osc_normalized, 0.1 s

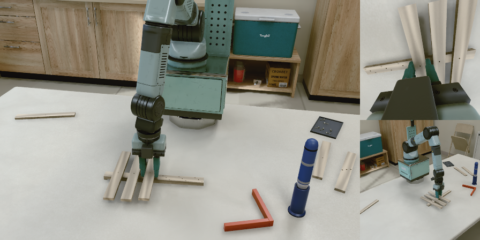R 435 -75 35, 0 0 -100, 9 -100 0, 30. Camera 1276 149 682, -87 -14 -47, -16 99 1

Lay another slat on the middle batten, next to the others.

[0.001, -0.003, -0.003, 0.000, 0.001, -0.016, 1.00]
